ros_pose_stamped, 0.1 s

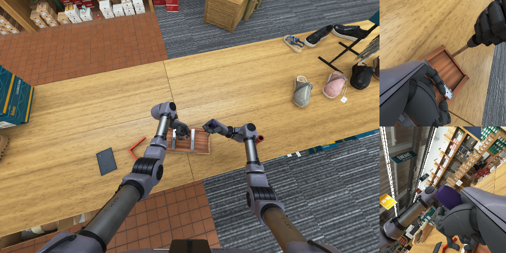R 448 -64 974, -45 89 7, 89 44 12, 0, tips 35 64 103, 21 39 66, 5 38 66, -11 34 62, -26 31 59. L 438 26 861, -85 -30 -44, -53 55 65, 3, tips 15 -34 109, 22 -60 110, 5 -44 74, -11 -40 66, -27 -37 59. Base. Head 0 69. Camera 216 0 1645, 36 0 -93, 0 -100 0
right_pose: {position: {x: 0.4481, y: -0.0638, z: 0.9739}, orientation: {x: -0.322, y: -0.602, z: -0.418, w: 0.600}}
right_gripper: {position: 0.0000}
right_thumb: {thumb_x: 0.0349, thumb_y: 0.0640, thumb_z: 0.1025}
right_index: {index_x: 0.0213, index_y: 0.0390, index_z: 0.0662}
right_middle: {middle_x: 0.0050, middle_y: 0.0380, middle_z: 0.0663}
right_ring: {ring_x: -0.0108, ring_y: 0.0336, ring_z: 0.0622}
right_little: {little_x: -0.0257, little_y: 0.0312, little_z: 0.0590}
left_pose: {position: {x: 0.4378, y: 0.0264, z: 0.8608}, orientation: {x: 0.459, y: -0.712, z: -0.120, w: 0.517}}
left_gripper: {position: 0.0030}
left_thumb: {thumb_x: 0.0154, thumb_y: -0.0336, thumb_z: 0.1086}
left_index: {index_x: 0.0220, index_y: -0.0597, index_z: 0.1100}
left_middle: {middle_x: 0.0050, middle_y: -0.0436, middle_z: 0.0742}
left_ring: {ring_x: -0.0113, ring_y: -0.0400, ring_z: 0.0656}
left_little: {little_x: -0.0270, little_y: -0.0375, little_z: 0.0594}
base: {forward: 0.0000, left: 0.0000, turn_left: 0.000}
head: {pan: 0.000, tilt: 1.200}

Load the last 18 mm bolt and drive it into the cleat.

right_pose: {position: {x: 0.4477, y: -0.0649, z: 0.9700}, orientation: {x: -0.319, y: -0.603, z: -0.418, w: 0.600}}
right_thumb: {thumb_x: 0.0345, thumb_y: 0.0653, thumb_z: 0.1016}
right_index: {index_x: 0.0193, index_y: 0.0460, index_z: 0.0592}
right_middle: {middle_x: 0.0080, middle_y: 0.0471, middle_z: 0.0573}
right_ring: {ring_x: -0.0088, ring_y: 0.0416, ring_z: 0.0540}
right_little: {little_x: -0.0258, little_y: 0.0404, little_z: 0.0467}
left_pose: {position: {x: 0.4376, y: 0.0262, z: 0.8611}, orientation: {x: 0.459, y: -0.712, z: -0.120, w: 0.517}}
left_gripper: {position: 0.0032}
left_thumb: {thumb_x: 0.0155, thumb_y: -0.0333, thumb_z: 0.1086}
left_index: {index_x: 0.0224, index_y: -0.0597, index_z: 0.1100}
left_middle: {middle_x: 0.0050, middle_y: -0.0437, middle_z: 0.0737}
left_ring: {ring_x: -0.0114, ring_y: -0.0400, ring_z: 0.0657}
left_little: {little_x: -0.0272, little_y: -0.0374, little_z: 0.0592}
